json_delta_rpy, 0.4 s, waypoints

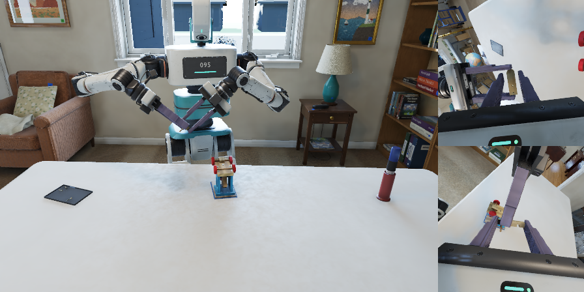R 497 -155 275, 25 75 -62, 94 -2 35, 65. L 486 -143 270, 5 -77 -63, 28 62 -73, 36. Base. Camera 1511 -280 642, -89 22 -40, 24 97 0

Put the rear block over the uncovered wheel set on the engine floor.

{"right": {"position": {"x": 0.0, "y": 0.0, "z": 0.1}, "grip": 0.62}, "left": {"position": {"x": 0.0, "y": 0.2, "z": 0.1}, "grip": 0.00}, "base": {"forward": 0.1, "left": -0.1, "turn_left": 0.0}}
